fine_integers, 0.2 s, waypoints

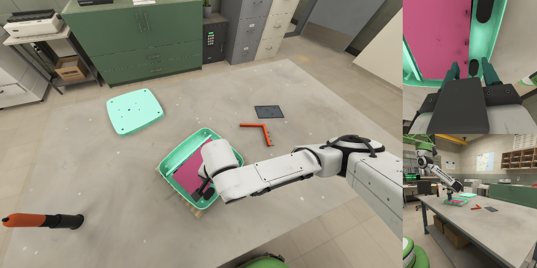R 625 85 829, 0 0 -100, -73 -68 0, 54. Base. Head -20 56. Camera 509 171 1362, 52 -19 -83, -34 -94 0
62525,8456,82908,-28806,12508,-28,5393,0,0,0,-3465,9787

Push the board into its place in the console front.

63903,7905,82879,-30325,8190,-22,2443,3,-13,1,-3459,9788
